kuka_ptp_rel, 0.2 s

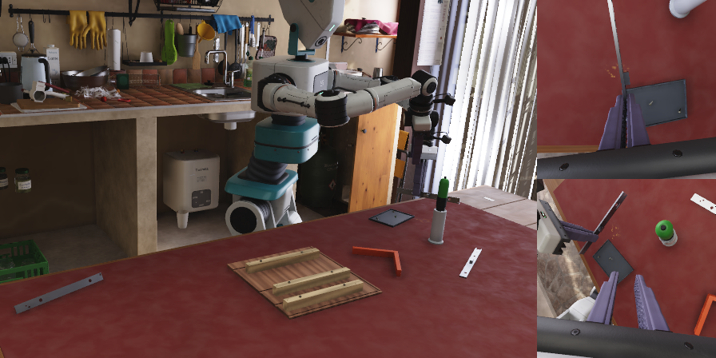R joints 91 45 -78 92 -74 86 35, 497 -146 265, 0 38 -93, 24 -90 -37, 26. L joints 86 24 -99 82 -86 69 34, 509 52 92, 0 -20 -98, -39 -90 19, 4. Torso joints 364. Base. Camera 589 -1949 702, -29 91 -29, 95 31 5

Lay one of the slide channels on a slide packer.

R: PTP_REL {A1 -4.64, A2 7.16, A3 1.22, A4 7.89, A5 2.63, A6 -6.84, A7 2.49}
L: PTP_REL {A1 -1.34, A2 2.72, A3 1.68, A4 7.80, A5 -0.28, A6 -4.91, A7 8.78}
L: GRIP(0.1)
